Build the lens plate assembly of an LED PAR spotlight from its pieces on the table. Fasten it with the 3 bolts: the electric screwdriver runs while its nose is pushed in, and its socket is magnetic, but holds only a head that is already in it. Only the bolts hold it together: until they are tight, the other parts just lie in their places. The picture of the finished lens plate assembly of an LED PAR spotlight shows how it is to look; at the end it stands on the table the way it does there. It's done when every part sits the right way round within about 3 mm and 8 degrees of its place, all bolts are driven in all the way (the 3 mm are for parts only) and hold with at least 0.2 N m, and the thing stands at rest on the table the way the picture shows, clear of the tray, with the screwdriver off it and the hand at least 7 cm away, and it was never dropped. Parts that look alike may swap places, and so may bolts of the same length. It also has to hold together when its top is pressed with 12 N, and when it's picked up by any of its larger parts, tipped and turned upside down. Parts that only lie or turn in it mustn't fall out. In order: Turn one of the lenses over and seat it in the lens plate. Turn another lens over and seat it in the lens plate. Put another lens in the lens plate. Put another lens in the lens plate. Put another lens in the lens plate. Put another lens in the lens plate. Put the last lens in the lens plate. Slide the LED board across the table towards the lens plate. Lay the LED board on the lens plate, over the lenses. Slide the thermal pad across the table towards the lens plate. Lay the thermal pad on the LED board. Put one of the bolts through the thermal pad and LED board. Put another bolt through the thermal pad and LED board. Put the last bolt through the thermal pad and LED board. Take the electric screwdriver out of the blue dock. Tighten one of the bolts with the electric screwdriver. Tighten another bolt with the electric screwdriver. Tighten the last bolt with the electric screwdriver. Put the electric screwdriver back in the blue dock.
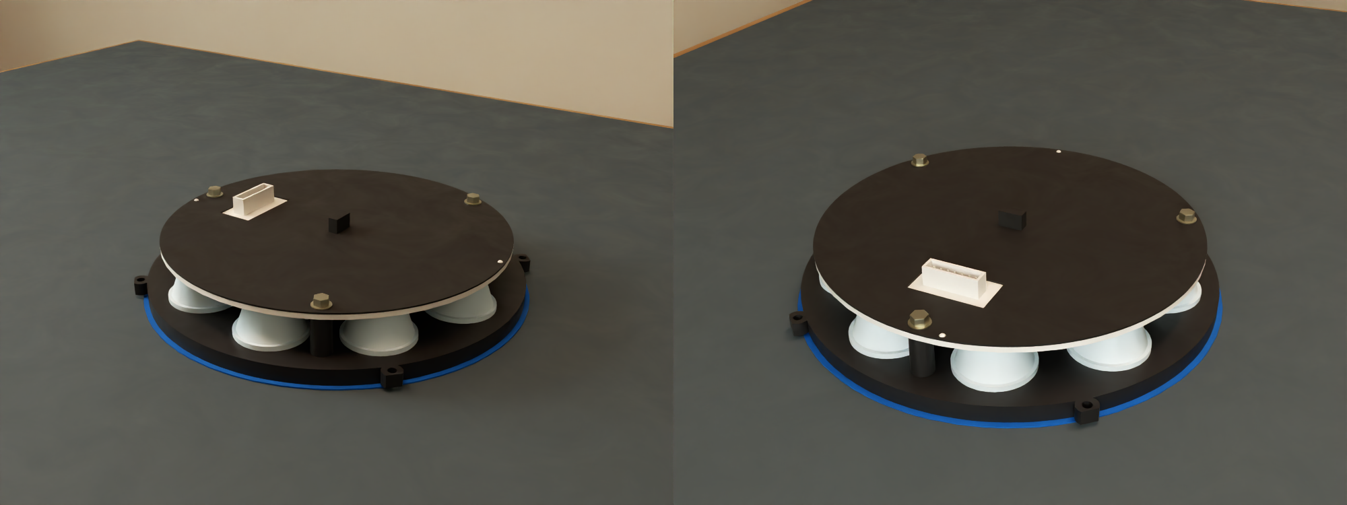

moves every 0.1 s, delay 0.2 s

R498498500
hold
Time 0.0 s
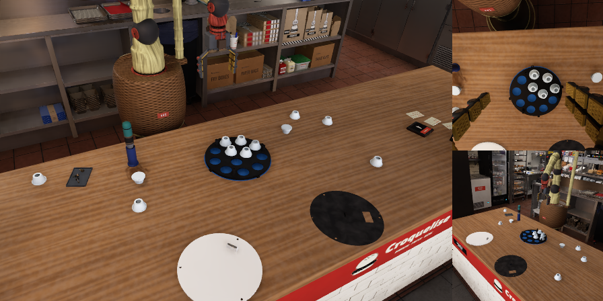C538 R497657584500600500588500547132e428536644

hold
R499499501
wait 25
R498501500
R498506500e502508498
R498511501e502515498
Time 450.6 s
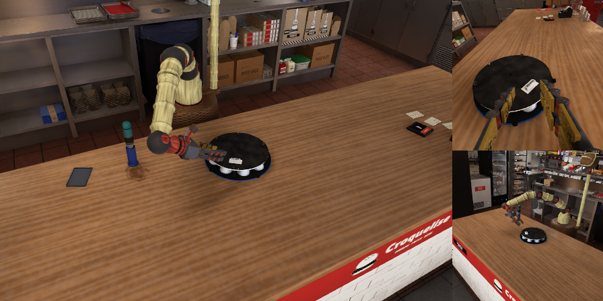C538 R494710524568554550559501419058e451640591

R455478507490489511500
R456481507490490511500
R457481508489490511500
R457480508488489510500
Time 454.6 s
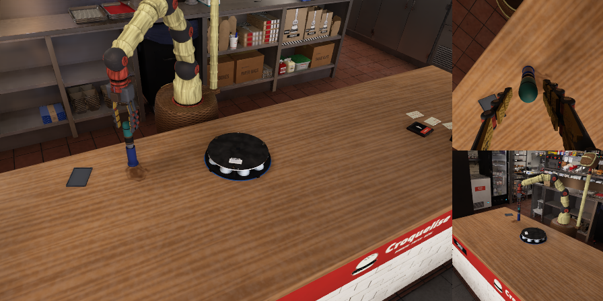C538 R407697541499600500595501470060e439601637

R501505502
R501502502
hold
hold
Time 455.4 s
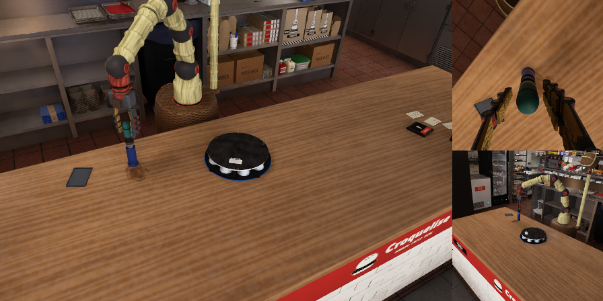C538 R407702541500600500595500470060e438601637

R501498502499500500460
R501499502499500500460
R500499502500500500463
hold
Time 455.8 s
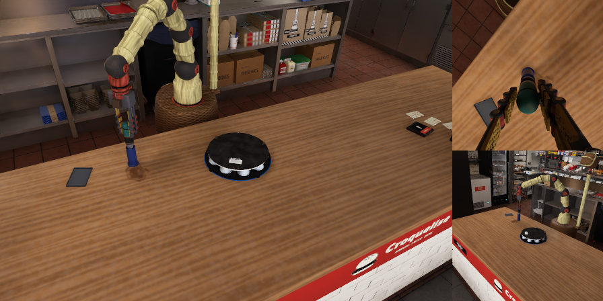C538 R407702541500600499595500470035e438601637

hold
hold
hold
hold
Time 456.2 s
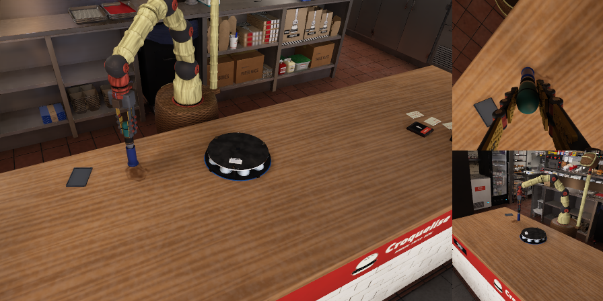C538 R407702541500600499595500470035e438601637

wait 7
R501496502
R501493502
R501486503
R500477503
R499468501
R499462499
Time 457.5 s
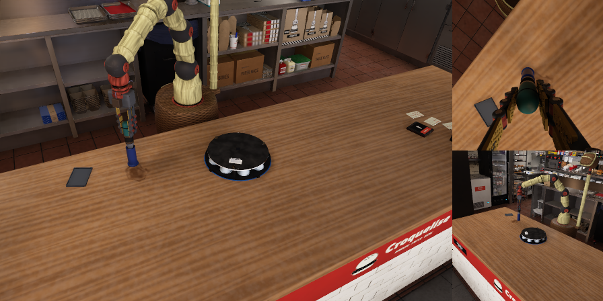C538 R407699542500600500595500470035e439600638

R500457499
R502456502
R510460506500497500500
R519469510500494500500
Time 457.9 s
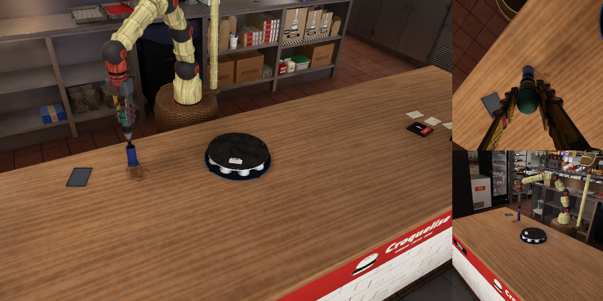C538 R407684541500600500595500470035e440598641

R531482514499491500500
R541493518499488500500
R547498520500486500500
R547498519500486500500
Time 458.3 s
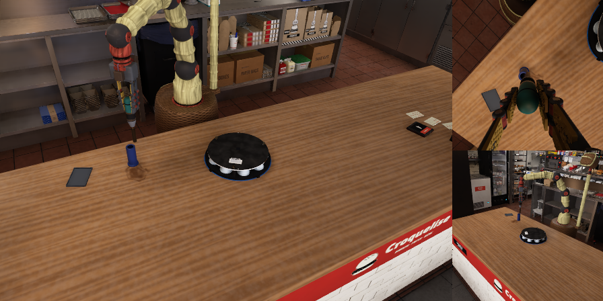C538 R416674545500600499598500480035e445594649

R545499518500486499500
R545500518500486499500
R547501519500486499500
R549501519500486499500
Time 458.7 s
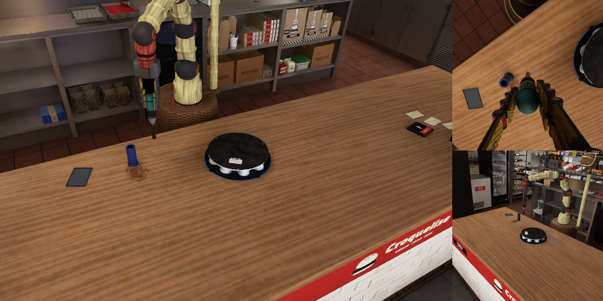C538 R436675552499600498600501501035e451591657

R549502520500486499500
R547503520500485499500
R545504520500485499500
R544506519501486499500
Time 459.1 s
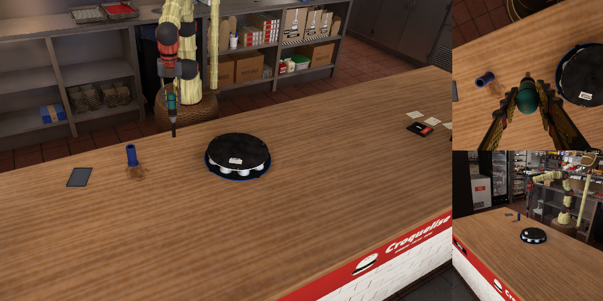C538 R457677559500600498598501521035e456590665

R540509517500488499500
R535513515500490499500
R523511512500493499500
R511507507501496499500
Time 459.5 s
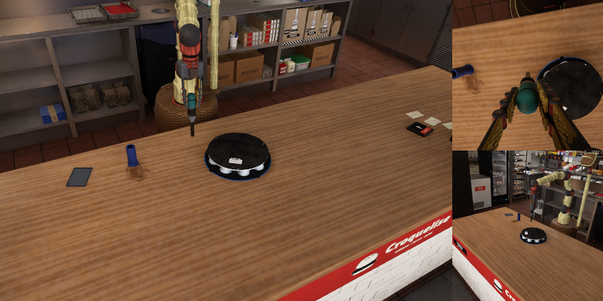C538 R475681565500600498592501540035e458589669

R503502503
R500499501500500499500
hold
hold
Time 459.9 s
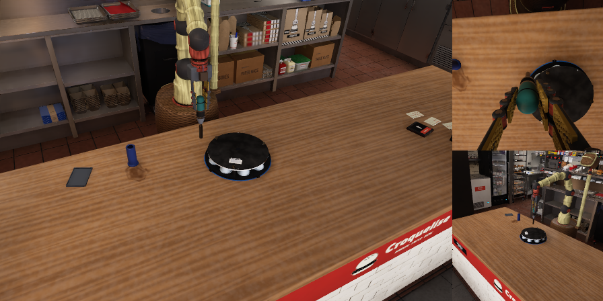C538 R480684568501600499589500545035e458589669

hold
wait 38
R500498501
R504498503
R509498506
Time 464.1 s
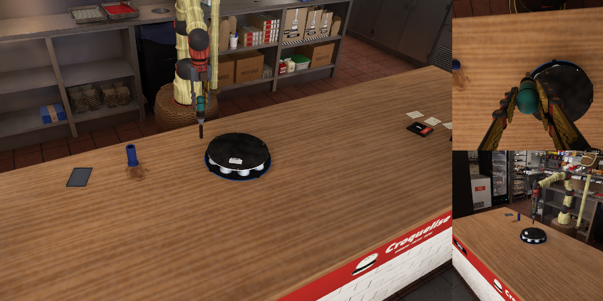C538 R480684568501600498590500545035e458589669

R515497508
R519498510
R520498511500500500500
R520499511
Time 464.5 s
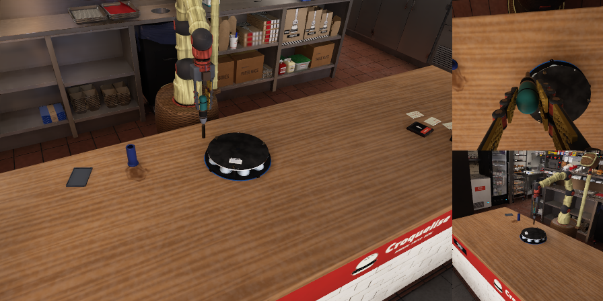C538 R485684570501600498590500544035e459589670

R520499510
R519500510
R515500508
R510500506500500500500
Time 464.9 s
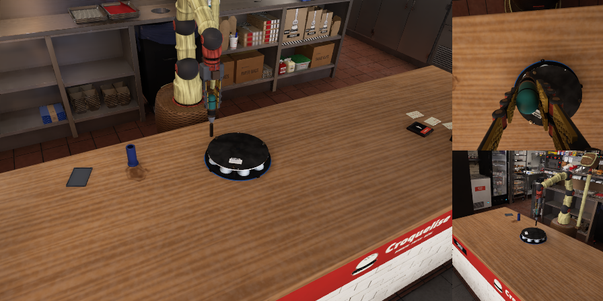C538 R494685573500600498590500544035e460589671

R504501503
R500501501
hold
hold
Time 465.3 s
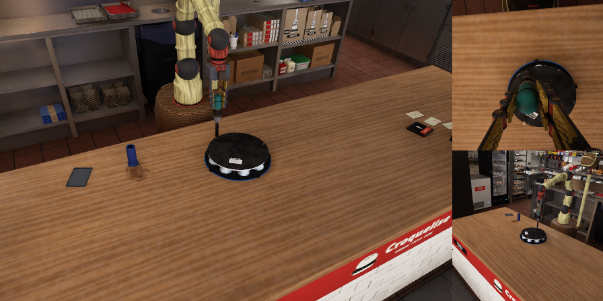C538 R499687575500600498590501544035e461589671

hold
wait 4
R499498500
R499500500
R499501501501500500500
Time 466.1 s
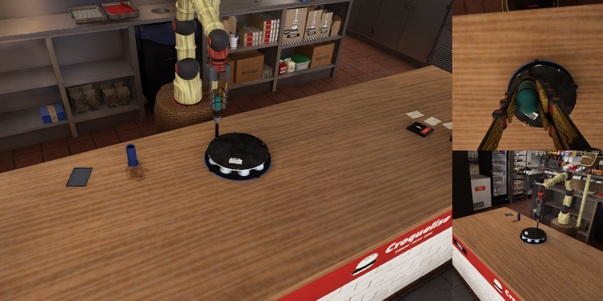C538 R498687575500600498590500544035e461589671

R499501501
R499500501500500500500
R499500502
R498501502
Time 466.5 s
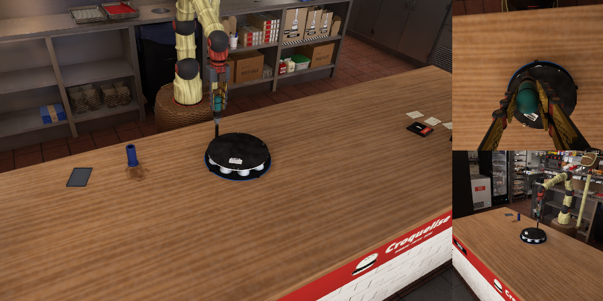C538 R498688575500600499590500544035e461590670

hold
R499501500
R500500499
R501500499
